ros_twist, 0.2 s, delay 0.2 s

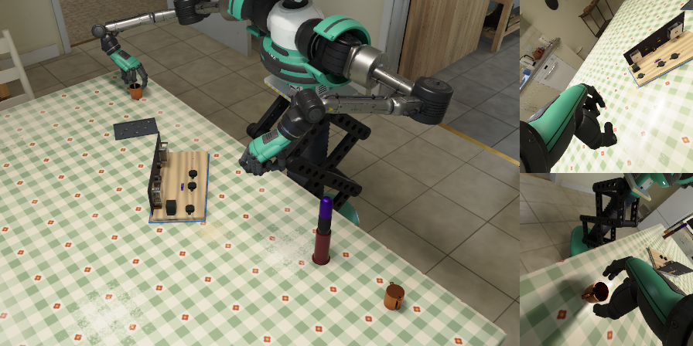R 402 -517 61, 0 0 -100, -55 84 0, 60, tips 15 9 125, 24 84 126, 6 84 126, -10 40 66, -21 39 60. L 421 379 237, 0 0 -100, -90 43 0, 19, tips 16 -23 106, 17 -71 108, 6 -44 74, -10 -40 66, -21 -39 60. Base. Camera 989 1219 1069, -43 -64 -63, -83 56 -1

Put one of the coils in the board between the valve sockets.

right_twist: {linear: {x: 0.001, y: -0.001, z: -0.024}, angular: {x: 0.00, y: 0.00, z: 0.00}}
right_gripper: {position: 0.060}
right_thumb: {thumb_x: 0.000, thumb_y: 0.000, thumb_z: 0.000}
right_index: {index_x: 0.000, index_y: 0.000, index_z: 0.000}
right_middle: {middle_x: 0.000, middle_y: 0.000, middle_z: 0.000}
right_ring: {ring_x: 0.000, ring_y: 0.000, ring_z: 0.000}
right_little: {little_x: 0.000, little_y: 0.000, little_z: 0.000}
left_twist: {linear: {x: 0.000, y: 0.000, z: 0.000}, angular: {x: 0.00, y: 0.00, z: 0.00}}
left_gripper: {position: 0.019}
left_thumb: {thumb_x: 0.000, thumb_y: 0.000, thumb_z: 0.000}
left_index: {index_x: 0.000, index_y: 0.000, index_z: 0.000}
left_middle: {middle_x: 0.000, middle_y: 0.000, middle_z: 0.000}
left_ring: {ring_x: 0.000, ring_y: 0.000, ring_z: 0.000}
left_little: {little_x: 0.000, little_y: 0.000, little_z: 0.000}
cmd_vel: {linear: {x: 0.000, y: 0.000}, angular: {z: 0.00}}
